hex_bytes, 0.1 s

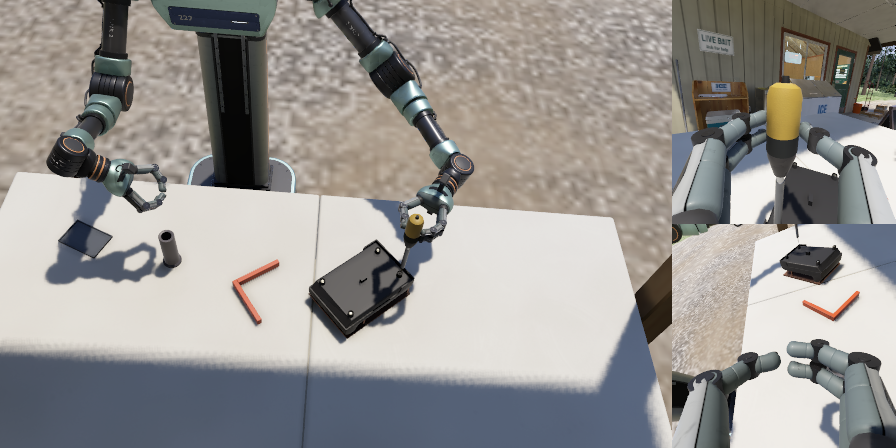R -327 1209 943, 82 57 4, -11 22 -97, 6, tips 0 -12 130, 12 11 130, -12 11 130. L 262 1141 824, -53 -9 -84, -85 0 53, 30, tips 0 23 144, 12 -25 146, -12 -25 146. Base. Camera 2164, 6 81 59, 100 -7 0

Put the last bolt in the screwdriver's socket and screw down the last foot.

800800800800800800F40800800800800800800800800800800800800800800800E14800800800800800800800800800800800800
